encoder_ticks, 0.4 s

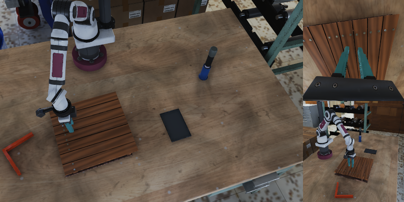R joints 24 40 94 -11 56 -122, 402 -162 87, 0 6 -100, -99 17 1, 24. Camera 1003 -117 1210, -47 24 -85, 32 94 8
2316,2502,3114,1921,2684,665,24

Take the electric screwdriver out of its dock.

2226,2526,3072,2019,2760,897,34
